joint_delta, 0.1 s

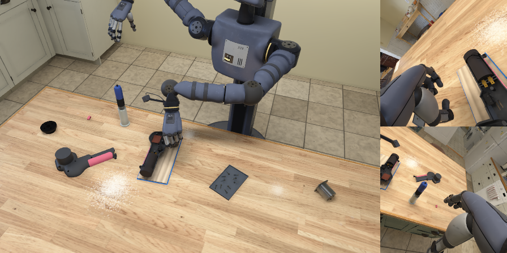R joints 29 118 -2 110 115 -72 16, 397 -427 374, 0 1 -100, 100 3 0, 96, tips 15 -12 123, 21 106 124, 4 106 125, -13 107 122, -28 104 102. L joints 88 1 -88 64 50 -99 86, 643 0 124, -6 13 -99, -88 -48 -1, 16, tips 17 -25 106, 17 -68 107, 6 -44 74, -10 -40 66, -22 -39 60. Torso joints 581. Base. Camera 1279 508 1016, -59 -39 -70, -55 83 0

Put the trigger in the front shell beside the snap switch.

R415520564486528534489500t500500500i500500500m500500500r500500500 L500548506549499475519501t500500500i500500500m500500500r500500500l500500500 T497 B500500553
